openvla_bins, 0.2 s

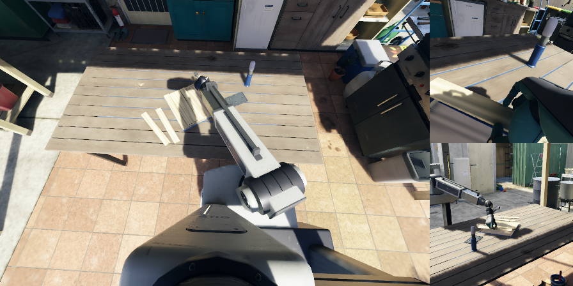R -44 -381 1033, -29 7 95, 85 -43 29, 13, tips 17 25 104, 18 72 105, 7 33 70, -8 28 64, -17 31 56. Base. Camera 884, 0 -36 -93

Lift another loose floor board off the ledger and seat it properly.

101 144 122 128 123 130 0 128 128 128 128 128 128 128 128 128 128 128 128 128 128 128 128 128 128
